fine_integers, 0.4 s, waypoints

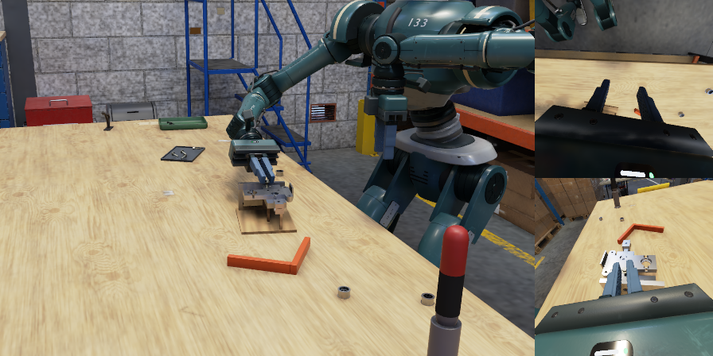R 506 3 847, 24 91 -33, 97 -23 7, 11. L 339 196 932, 0 0 -100, 44 90 0, 48. Base. Camera 1234 1078 1267, -53 -79 -31, -83 56 1
50595,263,84735,-16401,-13599,-12279,1070,33896,19555,93207,7016,30604,25,4845,0,0,0

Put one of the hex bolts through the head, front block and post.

50585,256,84369,-16352,-13623,-12383,594,33903,19550,93203,7016,30603,27,4845,3,-3,-1
